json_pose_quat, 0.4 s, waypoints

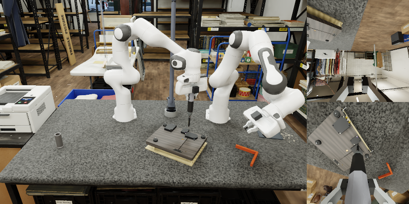R 349 97 313, 3 1 -100, -42 91 0, 32. L 654 332 290, 16 -81 -56, 98 19 0, 13. Camera 1585 -91 879, -90 -3 -44, -3 100 0
{"right": {"position": [0.349, 0.097, 0.313], "rotation": [0.019, -0.216, 0.976, 0.003], "gripper": 0.032}, "left": {"position": [0.654, 0.332, 0.290], "rotation": [0.362, 0.561, 0.682, -0.300], "gripper": 0.013}}

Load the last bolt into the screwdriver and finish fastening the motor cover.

{"right": {"position": [0.350, 0.097, 0.306], "rotation": [0.018, -0.217, 0.976, 0.004], "gripper": 0.022}, "left": {"position": [0.669, 0.427, 0.308], "rotation": [0.306, 0.512, 0.777, -0.200]}}
